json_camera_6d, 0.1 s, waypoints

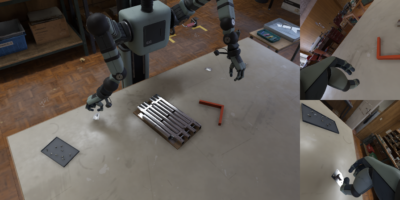R -278 56 1205, -1 70 71, -100 -4 2, 9, tips 14 22 90, 15 52 91, 5 37 61, -8 34 54. L 442 -122 1245, -1 70 72, -56 -60 57, 22, tips 12 -22 104, 19 -56 106, 5 -57 105, -8 -34 55. Base. Camera 939, 1 -70 -71
{"right": {"position": [-0.278, 0.056, 1.205], "rotation": [-0.043, 0.713, -0.700, -0.999, -0.036, 0.025], "gripper": 0.009, "thumb": [0.014, 0.022, 0.090], "index": [0.015, 0.052, 0.091], "middle": [0.005, 0.037, 0.061], "ring": [-0.008, 0.034, 0.054]}, "left": {"position": [0.442, -0.122, 1.245], "rotation": [-0.832, 0.389, -0.396, -0.555, -0.601, 0.575], "gripper": 0.022, "thumb": [0.012, -0.022, 0.104], "index": [0.019, -0.056, 0.106], "middle": [0.005, -0.057, 0.105], "ring": [-0.008, -0.034, 0.055]}, "base": [0.000, 0.000, 0.000]}

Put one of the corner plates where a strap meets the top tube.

{"right": {"position": [-0.278, 0.063, 1.212], "rotation": [-0.037, 0.714, -0.699, -0.999, -0.033, 0.020], "gripper": 0.002, "thumb": [0.015, 0.027, 0.089], "index": [0.016, 0.050, 0.090], "middle": [0.005, 0.037, 0.059], "ring": [-0.008, 0.034, 0.053]}, "left": {"position": [0.442, -0.122, 1.245], "rotation": [-0.827, 0.391, -0.405, -0.562, -0.592, 0.577], "gripper": 0.022, "thumb": [0.012, -0.022, 0.104], "index": [0.019, -0.056, 0.106], "middle": [0.005, -0.057, 0.105], "ring": [-0.008, -0.034, 0.055]}, "base": [0.000, 0.000, 0.000]}
